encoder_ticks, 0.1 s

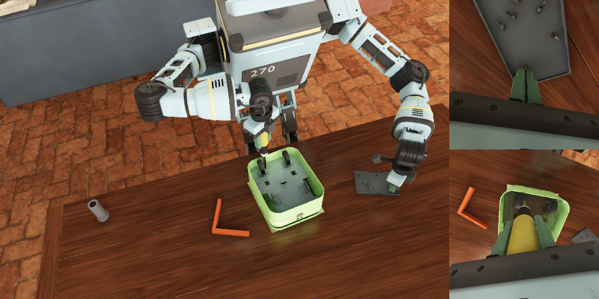R joints 125 40 -95 123 100 -87 52, 391 -141 1011, -1 0 -100, -50 87 1, 36. L joints 79 36 -67 74 64 -84 70, 563 280 775, 0 0 -100, -59 81 0, 2. Torso joints 440. Base. Camera 1095 -323 1862, -64 5 -77, 23 97 -13
3470,2501,963,3445,3181,1060,2642,36,2949,2462,1283,2894,2778,1088,2844,2,440,0,0,2048

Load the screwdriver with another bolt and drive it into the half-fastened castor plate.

3468,2501,962,3449,3176,1063,2645,26,2949,2461,1283,2893,2778,1088,2843,0,439,0,0,2048
